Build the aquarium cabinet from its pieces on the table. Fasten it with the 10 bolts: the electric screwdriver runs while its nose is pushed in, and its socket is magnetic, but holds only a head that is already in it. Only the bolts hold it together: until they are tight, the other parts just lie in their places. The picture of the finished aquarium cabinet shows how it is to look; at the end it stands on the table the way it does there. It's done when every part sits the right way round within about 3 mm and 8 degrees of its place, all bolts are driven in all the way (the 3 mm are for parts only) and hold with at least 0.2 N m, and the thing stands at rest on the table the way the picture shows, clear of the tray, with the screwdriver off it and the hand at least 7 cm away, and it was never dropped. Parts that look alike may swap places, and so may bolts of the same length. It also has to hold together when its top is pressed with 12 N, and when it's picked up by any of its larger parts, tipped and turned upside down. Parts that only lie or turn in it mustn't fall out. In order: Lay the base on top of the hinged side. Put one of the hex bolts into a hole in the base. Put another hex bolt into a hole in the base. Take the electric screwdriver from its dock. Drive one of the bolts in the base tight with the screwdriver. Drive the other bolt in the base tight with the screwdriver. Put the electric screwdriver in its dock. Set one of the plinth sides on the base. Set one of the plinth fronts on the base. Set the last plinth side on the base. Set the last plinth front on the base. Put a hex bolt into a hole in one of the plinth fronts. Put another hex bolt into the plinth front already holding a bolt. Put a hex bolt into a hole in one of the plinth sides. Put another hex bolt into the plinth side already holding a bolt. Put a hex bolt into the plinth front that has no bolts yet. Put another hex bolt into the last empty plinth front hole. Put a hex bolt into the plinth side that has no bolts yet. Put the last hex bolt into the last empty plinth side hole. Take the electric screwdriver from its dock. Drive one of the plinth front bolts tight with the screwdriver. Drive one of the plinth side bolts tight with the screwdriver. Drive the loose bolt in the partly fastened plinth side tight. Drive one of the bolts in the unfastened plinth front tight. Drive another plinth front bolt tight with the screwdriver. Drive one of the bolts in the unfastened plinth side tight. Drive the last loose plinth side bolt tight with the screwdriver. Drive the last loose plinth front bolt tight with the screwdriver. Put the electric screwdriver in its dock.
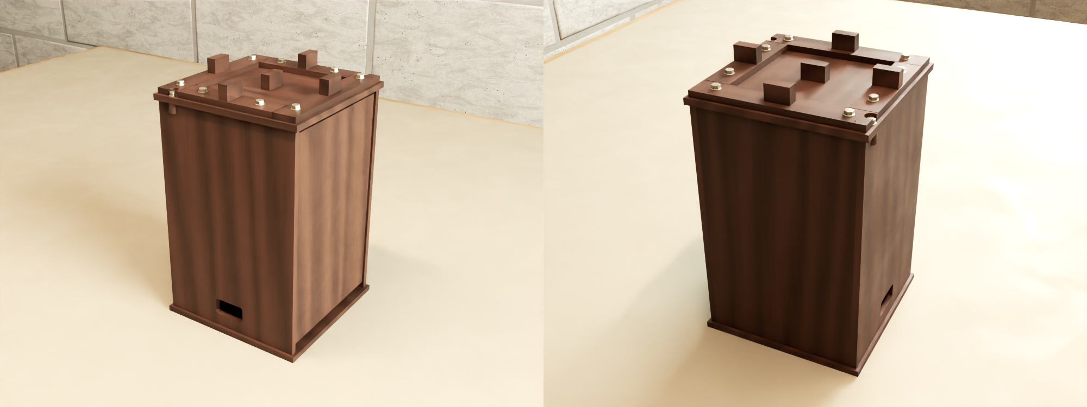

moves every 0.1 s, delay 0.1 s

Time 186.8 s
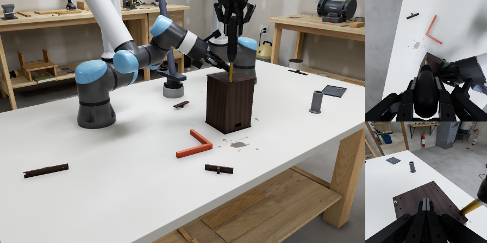C524 R540579540585552502502500400000 L538543521501600499416501554033

hold
hold
hold
hold
hold
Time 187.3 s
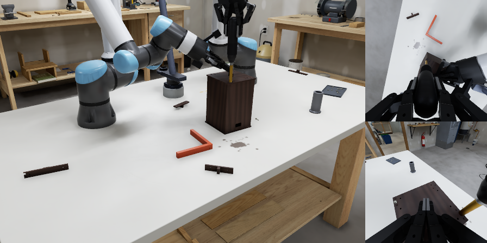C524 R540579540585552502502500400000 L538544521501600499416501554033

L501504500
hold
hold
L500504500
hold
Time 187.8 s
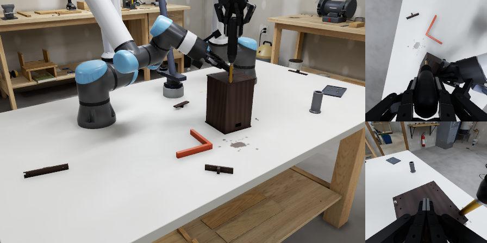C524 R540579540585552502502500400000 L538544521501600499416501554033

hold
L500504499
hold
L500504500
hold
